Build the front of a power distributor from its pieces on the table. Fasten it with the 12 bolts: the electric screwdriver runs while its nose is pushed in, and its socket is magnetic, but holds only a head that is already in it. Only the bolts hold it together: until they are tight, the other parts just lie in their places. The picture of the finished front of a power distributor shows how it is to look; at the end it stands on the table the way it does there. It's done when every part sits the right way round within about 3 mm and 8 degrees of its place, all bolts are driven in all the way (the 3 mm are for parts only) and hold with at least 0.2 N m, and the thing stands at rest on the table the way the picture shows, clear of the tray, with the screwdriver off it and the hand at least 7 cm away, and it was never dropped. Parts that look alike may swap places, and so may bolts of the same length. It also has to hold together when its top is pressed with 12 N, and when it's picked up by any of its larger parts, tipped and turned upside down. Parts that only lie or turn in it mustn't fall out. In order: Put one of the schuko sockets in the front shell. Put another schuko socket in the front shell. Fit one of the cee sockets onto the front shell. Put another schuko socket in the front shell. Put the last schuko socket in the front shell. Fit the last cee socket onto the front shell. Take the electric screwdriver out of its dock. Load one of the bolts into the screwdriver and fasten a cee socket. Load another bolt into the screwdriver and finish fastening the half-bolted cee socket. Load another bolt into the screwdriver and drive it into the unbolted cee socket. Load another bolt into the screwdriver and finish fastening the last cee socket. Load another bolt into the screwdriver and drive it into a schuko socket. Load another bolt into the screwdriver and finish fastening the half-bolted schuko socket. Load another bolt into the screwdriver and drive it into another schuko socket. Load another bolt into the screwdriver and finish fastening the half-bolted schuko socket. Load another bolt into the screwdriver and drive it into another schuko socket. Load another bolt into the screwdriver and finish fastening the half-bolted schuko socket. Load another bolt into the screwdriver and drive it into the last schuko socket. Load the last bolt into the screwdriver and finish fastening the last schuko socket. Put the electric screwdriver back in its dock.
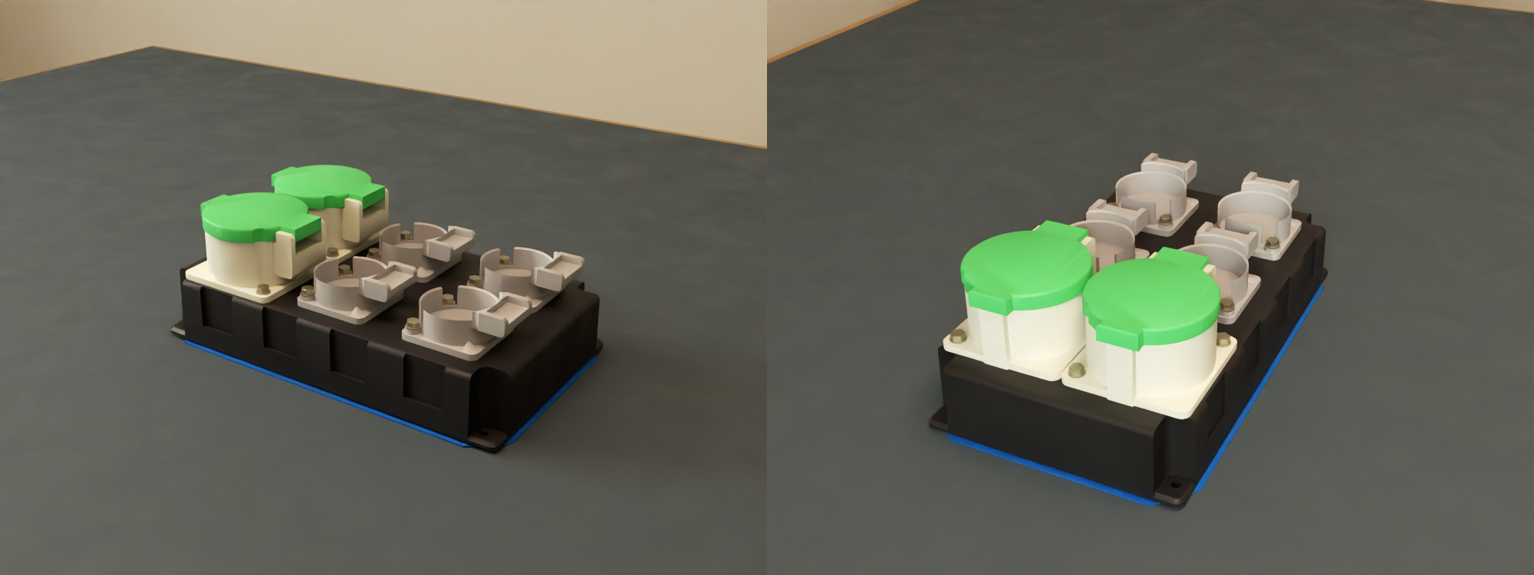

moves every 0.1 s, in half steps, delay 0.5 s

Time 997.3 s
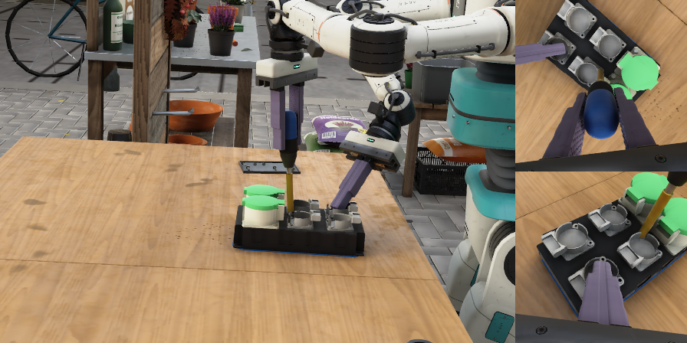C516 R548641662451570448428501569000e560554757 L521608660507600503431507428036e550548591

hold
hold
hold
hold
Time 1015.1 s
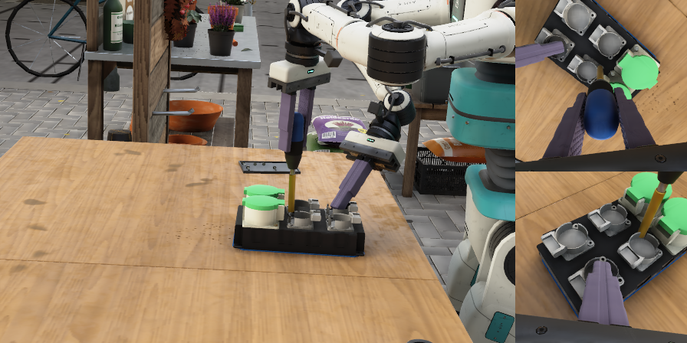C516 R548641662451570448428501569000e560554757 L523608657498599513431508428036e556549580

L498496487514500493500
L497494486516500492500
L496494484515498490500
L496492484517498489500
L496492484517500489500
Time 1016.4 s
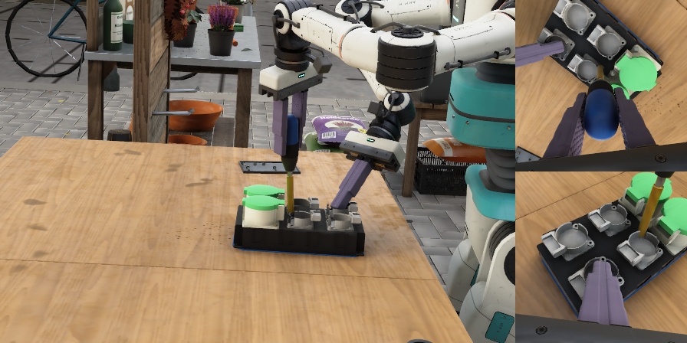C516 R548641662451570448428501569000e560554757 L521609654504597522432519429036e559551577

L494492501503500487500
L492492502503500487500
L494492505501502488500
L496490506500502491500
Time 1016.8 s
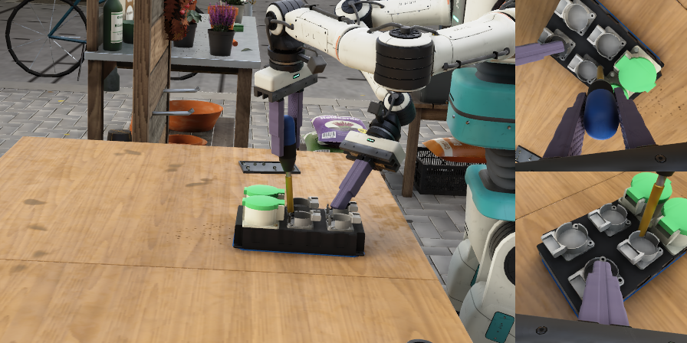C516 R548641662451570448428501569000e560554757 L520609654507597522432521429036e558551578

L497490508500502491500
L497492508500502491500
L497492508498502492500
L495492509497502490500
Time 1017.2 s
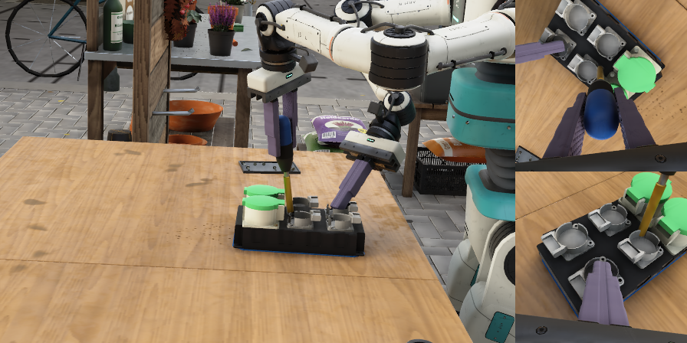C516 R548641662451570448428501569000e560554757 L518609654512597522434524429036e557551580

L495492509497502490500
L498490510498502492500
L497492508498500492500
L498492510496502493500
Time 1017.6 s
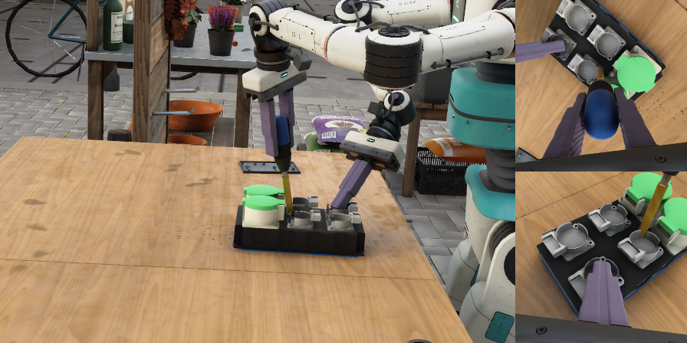C516 R548641662451570448428501569000e560554757 L517609654514597521434525429036e555551583

L496490511496502493500
L497492513496502493500
L497492513495502494500
L500492513
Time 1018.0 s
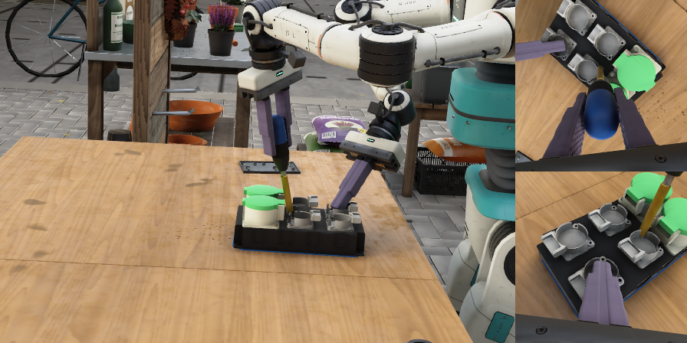C516 R548641662451570448428501569000e560554757 L516609655517597518434525429036e553551586

L504492509497502499500
L509492509498502501500
L512492510497502504500
L513492509498500505500e500486496
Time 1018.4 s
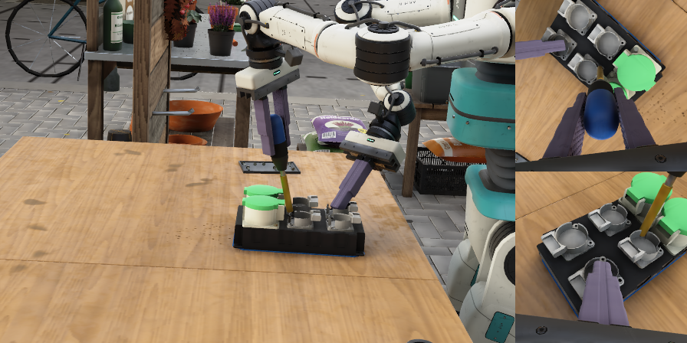C516 R548641662451570448428501569000e560554757 L516609656519597516434524429036e552550588

L513494509500500504500
L512494507500502504500
L513494509498502505500
L513494509500502504500
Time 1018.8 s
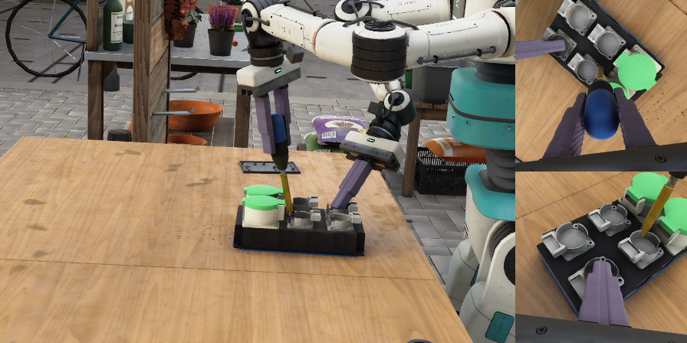C516 R548641662451570448428501569000e560554757 L516609657517598513434521428036e551550590

L513496509500502504500
L512496507502502504500
L510496502505500502500
L506496499506500499500
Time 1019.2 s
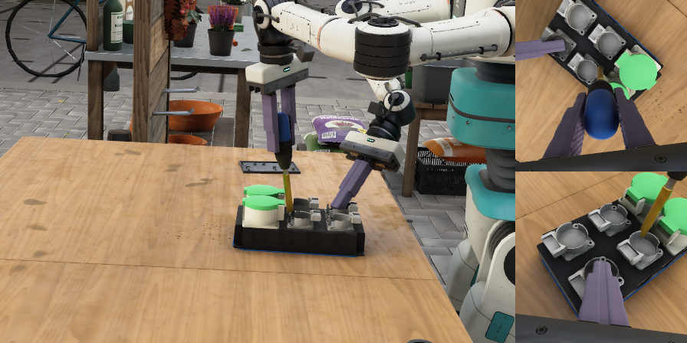C516 R548641662451570448428501569000e560554757 L518609658512599511432516428036e552548588

L504498494510500497500
L502496490513500496500
L502496490513500496500
L503496487513498496500
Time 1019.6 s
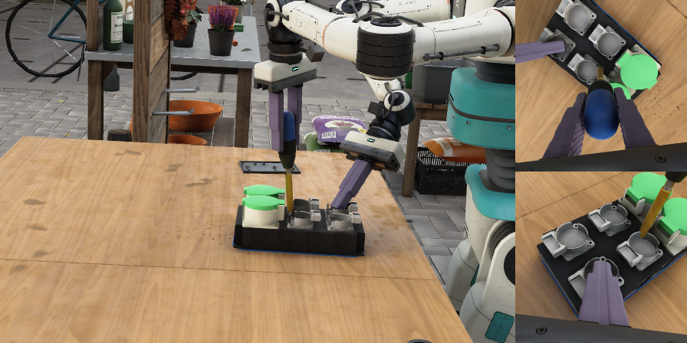C516 R548641662451570448428501569000e560554757 L520608658507599511432512428036e553548586

L502494486516498496500
L504494485516498496500
L504494485516498496500
L502492486515498495500
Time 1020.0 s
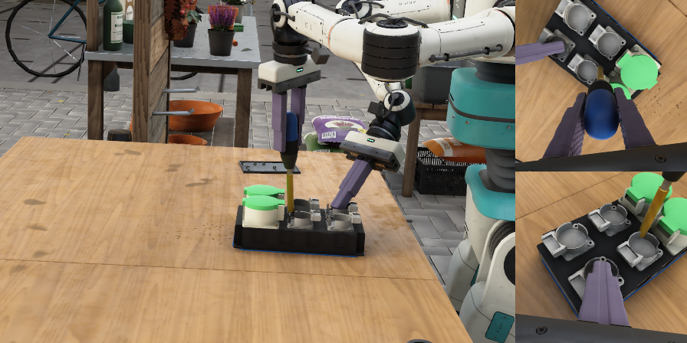C516 R548641662451570448428501569000e560554757 L521608657504599513431513429036e554548583

L498492492512500492500
L497492495
L496492496507500492500
L494492496508500489500
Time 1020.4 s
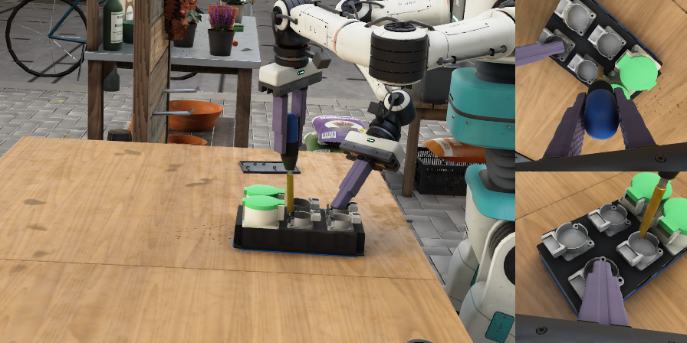C516 R548641662451570448428501569000e560554757 L521608656504598518431516429036e557549579

L494492496505500488500
L495492498505500488500
L495492498505500488500
L495492498505500488500
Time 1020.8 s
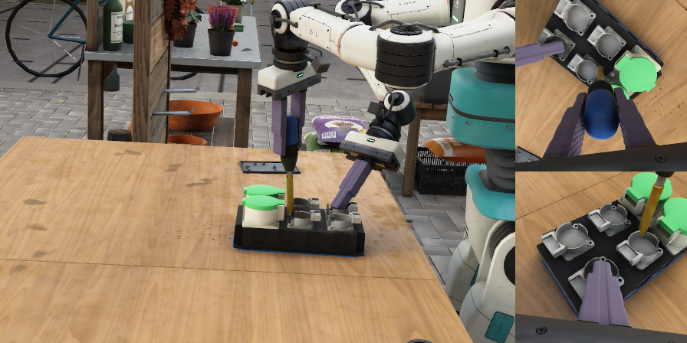C516 R548641662451570448428501569000e560554757 L521609654505598522432519429036e559550577

L493492499505500487500
L491492500
L492492502503500487500
L493492504503500487500
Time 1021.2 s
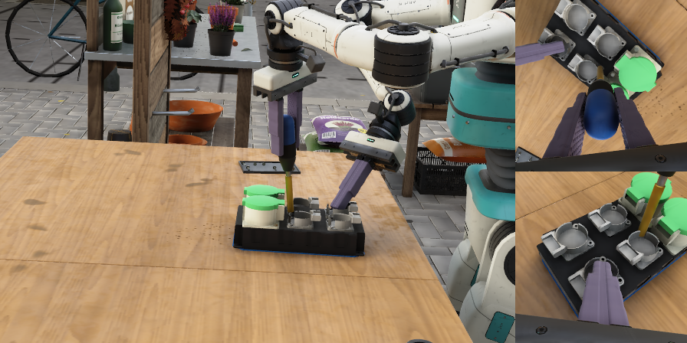C516 R548641662451570448428501569000e560554757 L520609654508597522432521430036e558550578

L493492504502500490500
L494492505502502490500
L495492507500502491500
L497492508498500492500
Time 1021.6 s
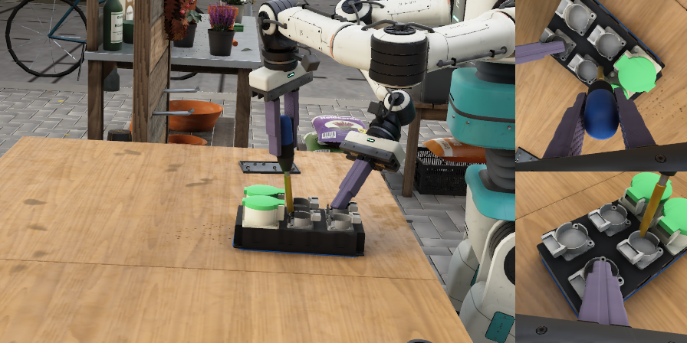C516 R548641662451570448428501569000e560554757 L519609654511597521433523429036e557550580

L497492508
L497492508498502492500
L497492508498502492500
L498490510496502493500
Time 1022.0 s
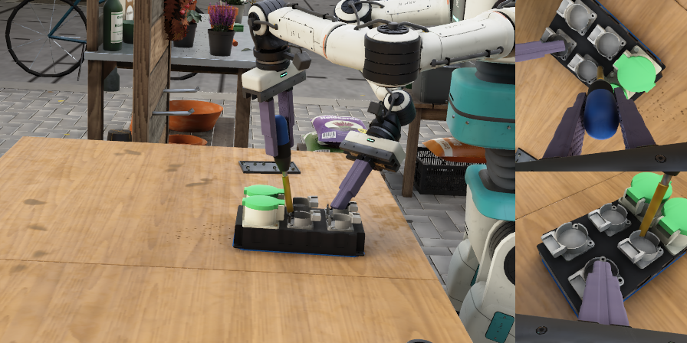C516 R548641662451570448428501569000e560554757 L517609655515597520434525429036e555550583

L499490512
L499490512497502495500
L499490512495502494500
L500490513496502496500
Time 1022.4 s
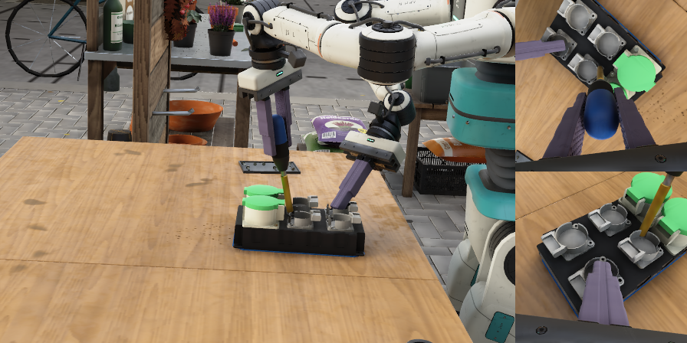C516 R548641662451570448428501569000e560554757 L516609655518597518434525429036e553550586

L505490511497502499500
L510490511496502502500
L512492510497502504500
L510492511499502503500
